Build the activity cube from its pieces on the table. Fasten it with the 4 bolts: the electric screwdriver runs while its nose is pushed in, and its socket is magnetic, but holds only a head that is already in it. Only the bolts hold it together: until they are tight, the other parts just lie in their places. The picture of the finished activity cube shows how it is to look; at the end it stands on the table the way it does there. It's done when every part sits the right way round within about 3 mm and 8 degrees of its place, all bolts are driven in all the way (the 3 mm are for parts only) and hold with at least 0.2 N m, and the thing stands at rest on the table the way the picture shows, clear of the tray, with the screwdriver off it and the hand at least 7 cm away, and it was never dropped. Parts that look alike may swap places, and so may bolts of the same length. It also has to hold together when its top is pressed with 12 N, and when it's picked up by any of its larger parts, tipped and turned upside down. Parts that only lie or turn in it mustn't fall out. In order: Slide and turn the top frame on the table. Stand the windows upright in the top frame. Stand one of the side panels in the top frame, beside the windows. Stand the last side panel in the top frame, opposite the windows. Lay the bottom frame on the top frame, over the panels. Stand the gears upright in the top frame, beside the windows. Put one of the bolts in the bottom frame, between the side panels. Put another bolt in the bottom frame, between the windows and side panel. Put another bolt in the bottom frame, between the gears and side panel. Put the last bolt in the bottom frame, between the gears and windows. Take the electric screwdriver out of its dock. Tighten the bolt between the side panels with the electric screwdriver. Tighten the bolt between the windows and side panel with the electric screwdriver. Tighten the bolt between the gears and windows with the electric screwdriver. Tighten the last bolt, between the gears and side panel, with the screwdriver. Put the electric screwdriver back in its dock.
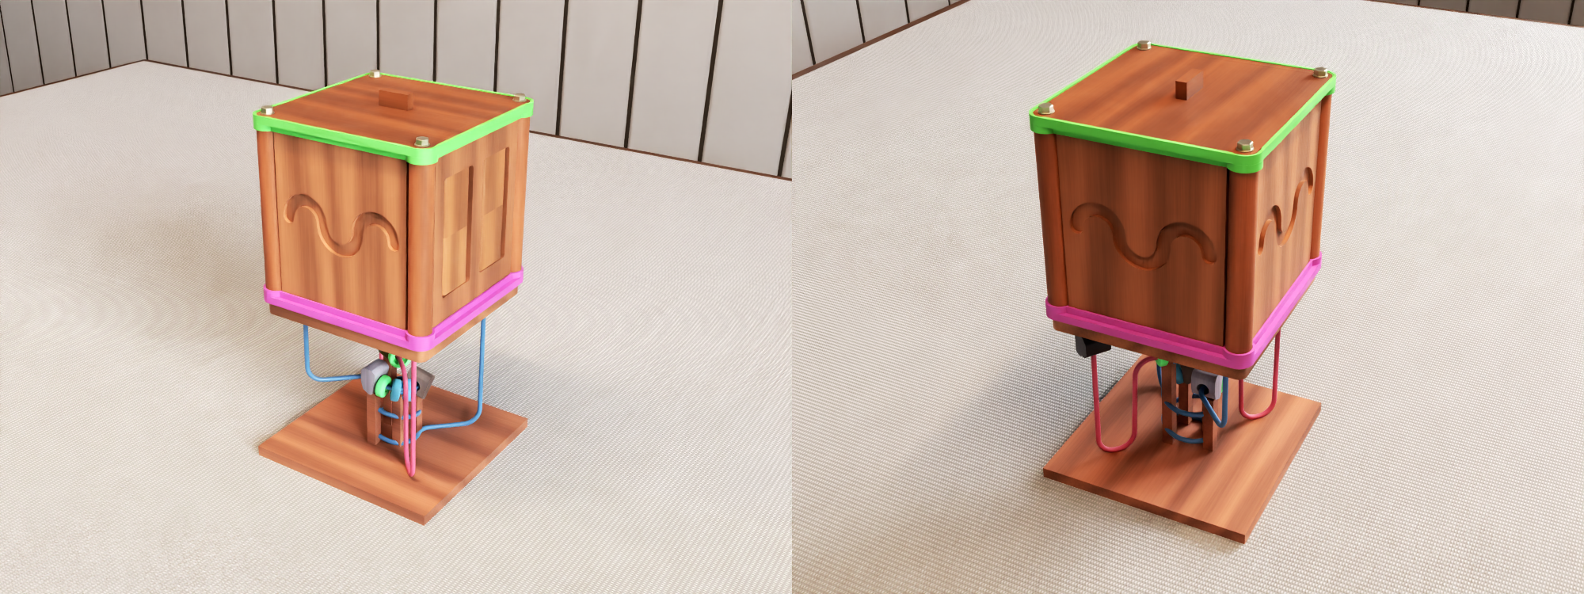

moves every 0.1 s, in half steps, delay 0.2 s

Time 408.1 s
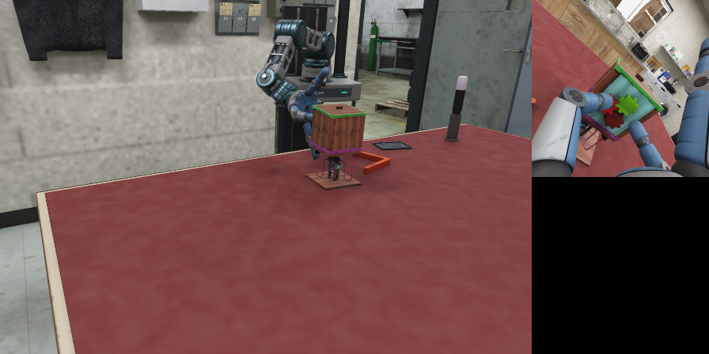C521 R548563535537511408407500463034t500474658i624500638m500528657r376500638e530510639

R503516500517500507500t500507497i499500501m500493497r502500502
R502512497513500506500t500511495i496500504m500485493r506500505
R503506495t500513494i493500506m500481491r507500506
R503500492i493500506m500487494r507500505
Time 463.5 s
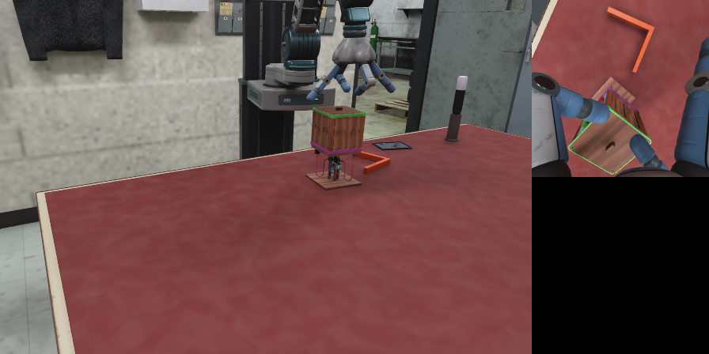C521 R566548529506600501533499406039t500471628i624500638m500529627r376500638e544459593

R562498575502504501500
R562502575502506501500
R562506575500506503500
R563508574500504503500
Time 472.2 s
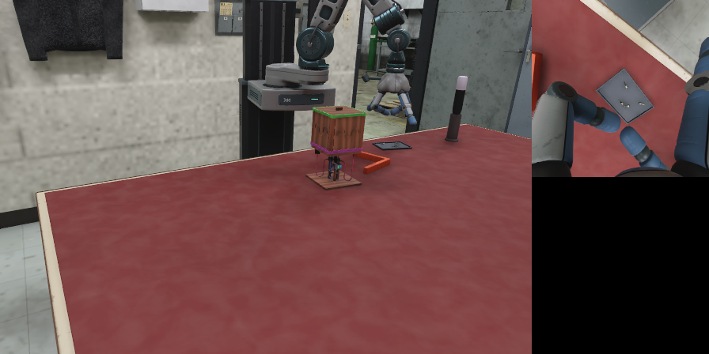C521 R616579602500600500592500538007t500487627i624500638m500513628r376500638e574457620

R496544512500436500500
R499544512498436499500
R500542510500440497500
R499540509500446500500
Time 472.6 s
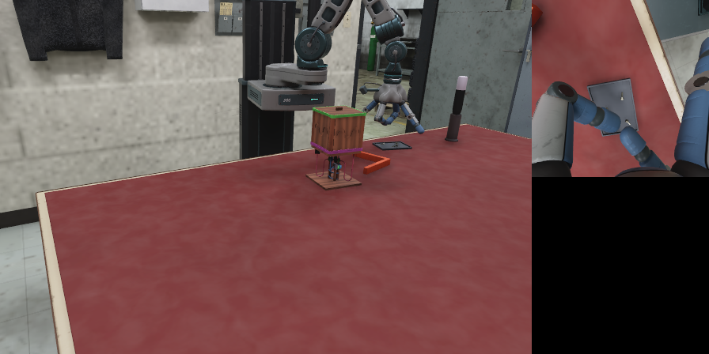C521 R615588605500600500564500577007t500487627i624500638m500513628r376500638e581461617

R498532506500460500500
R500520503500474500500
R500508500500488500500
R498502499
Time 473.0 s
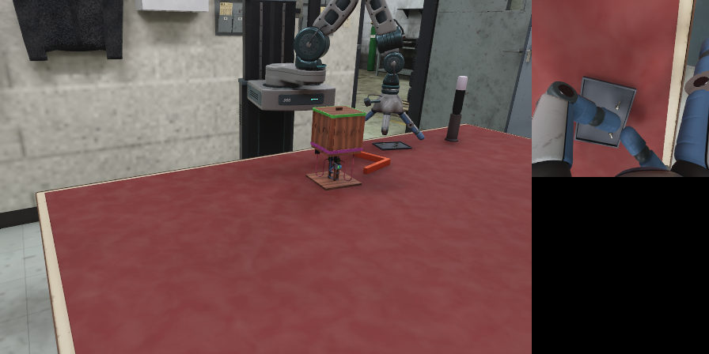C521 R615597607500600500529500596007t500487627i624500638m500513628r376500638e587466616

hold
hold
R500500500
hold
hold
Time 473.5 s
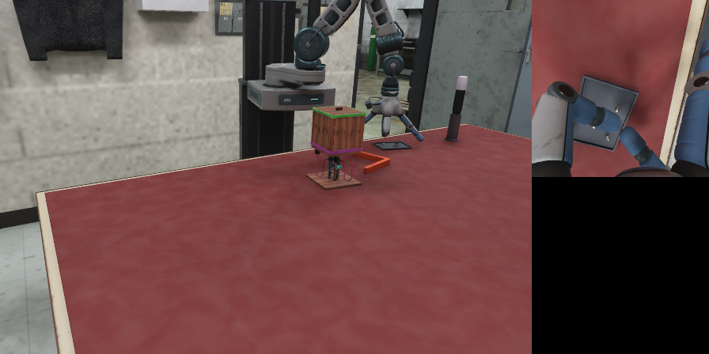C521 R615598607500600500524500597007t500487627i624500638m500513628r376500638e587467615

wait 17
R498506499500498500500
R495512497
R495520494500496500500
R493526493501492498500
R493528495501486498500
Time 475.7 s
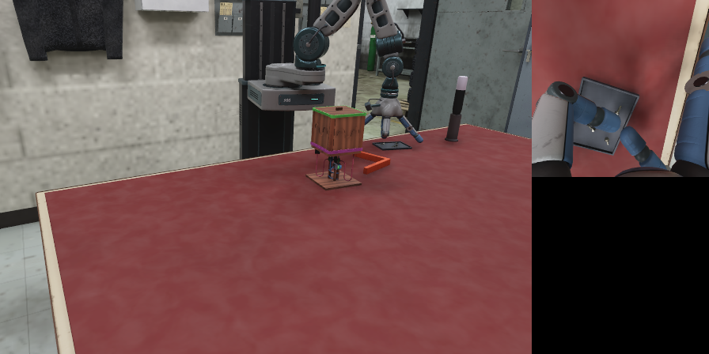C521 R615599606500600500523500597007t500487627i624500638m500513628r376500638e588467615

R497522498500478500500
R497518500498474499500
R497518500498472499500r499500499
R497518500500474500500
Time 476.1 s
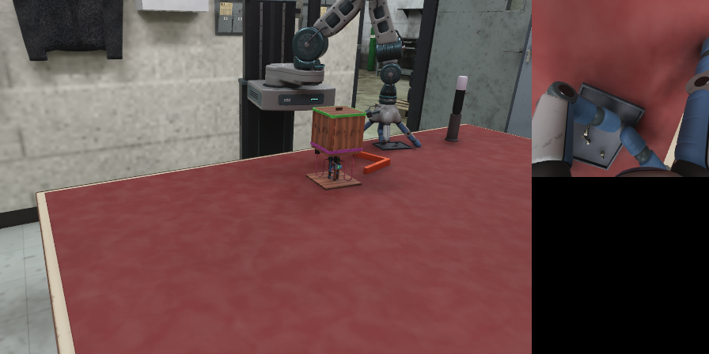C521 R614605605500600500511500599007t500487627i625500637m500513628r375500637e591471612

R500518500500478500500i496500504
R500516500500484500500i494500505r504500504
Ri493500507m500503504r505500505
R499514502500490500500i493500507r507500507
